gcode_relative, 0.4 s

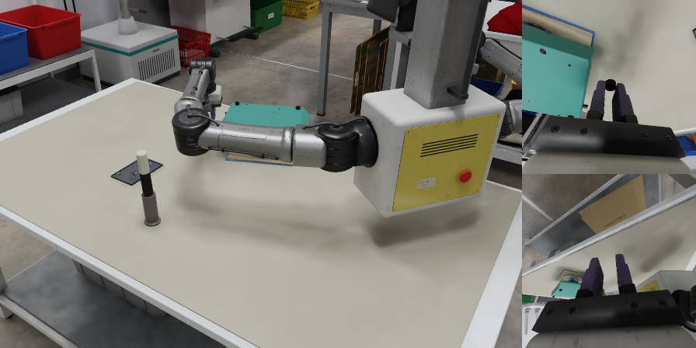R 353 -347 222, -11 33 -94, -95 -32 0, 23. L 568 437 154, 12 -9 -99, 36 93 -4, 15. Base. Camera -953 759 899, 80 -27 -53, -32 -95 -1

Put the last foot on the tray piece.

T2 G91 G1 X-30.2 Y-44.0 Z19.0 A2.2 B-0.4 C-8.6 S14.0
